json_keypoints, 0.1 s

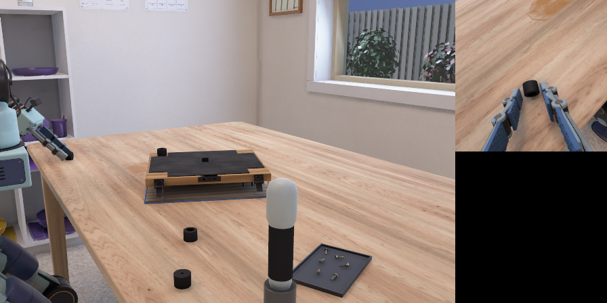R 251 389 27, 61 -35 -71, -50 -87 0, 36. Base. Camera 5 -1142 375, 48 84 -24, 87 -50 -1
{"arm": {"points": [177.4, 430.6, 112.3, 265.0, 412.9, 27.4, 237.0, 364.4, 27.2]}, "base": [0.0, 0.0, 0.000]}

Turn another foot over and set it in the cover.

{"arm": {"points": [177.5, 430.6, 111.7, 256.2, 397.7, 26.6, 245.7, 379.6, 26.5]}}
